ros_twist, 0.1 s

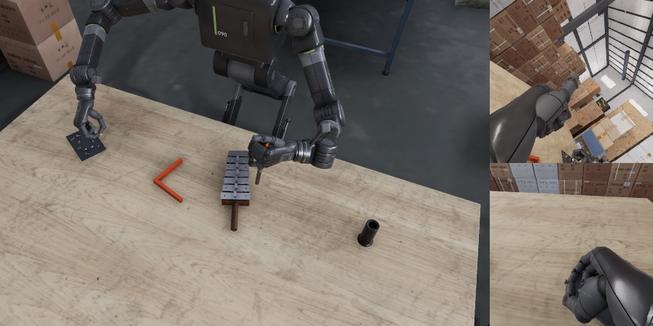R 492 -341 62, 6 57 -82, 99 -15 -3, 0, tips 18 38 106, 19 52 108, 7 45 65, -10 42 57, -21 41 52. L 498 236 324, -15 -98 16, -98 13 -12, 0, tips 65 -95 79, 22 -39 73, 5 -35 68, -11 -34 68, -30 -50 76. Base. Camera 1167 517 1083, -58 -25 -77, -40 91 1

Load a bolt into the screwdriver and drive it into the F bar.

right_twist: {linear: {x: 0.001, y: 0.207, z: 0.082}, angular: {x: 0.68, y: -0.02, z: 0.14}}
right_gripper: {position: 0.000}
right_thumb: {thumb_x: 0.000, thumb_y: 0.000, thumb_z: 0.000}
right_index: {index_x: 0.000, index_y: 0.000, index_z: 0.000}
right_middle: {middle_x: 0.000, middle_y: 0.000, middle_z: 0.000}
right_ring: {ring_x: 0.000, ring_y: 0.000, ring_z: 0.000}
right_little: {little_x: 0.000, little_y: 0.000, little_z: 0.000}
left_twist: {linear: {x: 0.038, y: -0.231, z: 0.021}, angular: {x: 0.14, y: 0.09, z: -0.71}}
left_gripper: {position: 0.000}
left_thumb: {thumb_x: 0.000, thumb_y: 0.000, thumb_z: 0.000}
left_index: {index_x: 0.000, index_y: 0.000, index_z: 0.000}
left_middle: {middle_x: 0.000, middle_y: 0.000, middle_z: 0.000}
left_ring: {ring_x: 0.000, ring_y: 0.000, ring_z: 0.000}
left_little: {little_x: 0.000, little_y: 0.000, little_z: 0.000}
cmd_vel: {linear: {x: 0.000, y: 0.000}, angular: {z: 0.00}}
